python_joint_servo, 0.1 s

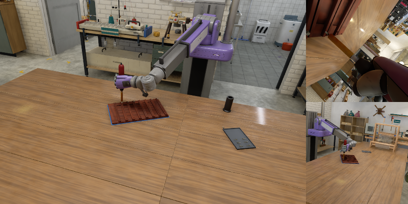R joints 19 73 229 -81 -83 10, 610 -422 140, -77 -63 -8, 63 -75 -19, 0, tips 36 64 103, 19 32 73, 5 29 74, -8 26 68, -20 28 66. Torso joints 655. Base. Camera 1623 38 663, -83 -20 -52, -27 96 5
arm.servo_j([0.323, 1.283, 0.229, -1.416, -1.445, 0.172])
arm.gripper.move(0.000)
arm.move_thumb(0.036, 0.064, 0.103)
arm.move_index(0.019, 0.032, 0.073)
arm.move_middle(0.005, 0.029, 0.074)
arm.move_ring(-0.008, 0.026, 0.068)
arm.move_little(-0.020, 0.028, 0.066)
torso.move(0.655)
base.move(0.000, 0.000, 0.000)

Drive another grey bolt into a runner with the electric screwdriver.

arm.servo_j([0.323, 1.283, 0.229, -1.412, -1.443, 0.175])
arm.move_thumb(0.033, 0.066, 0.101)
arm.move_index(0.019, 0.031, 0.070)
arm.move_ring(-0.008, 0.026, 0.067)
arm.move_little(-0.018, 0.029, 0.052)
